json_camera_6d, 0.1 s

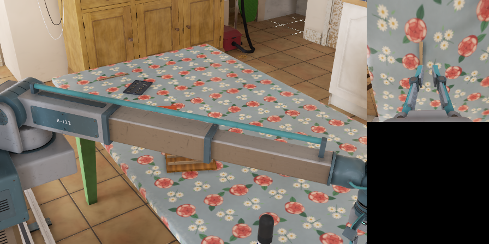R 447 325 1098, 2 86 50, -73 -34 60, 20. Base. Camera 914, -2 -87 -50
{"arm": {"position": [0.447, 0.325, 1.098], "rotation": [-0.687, 0.376, -0.622, -0.727, -0.335, 0.600], "gripper": 0.020}, "base": [0.000, 0.000, 0.000]}

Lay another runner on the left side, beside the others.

{"arm": {"position": [0.459, 0.334, 1.082], "rotation": [-0.734, 0.352, -0.581, -0.679, -0.352, 0.645], "gripper": 0.020}, "base": [0.000, 0.000, 0.000]}
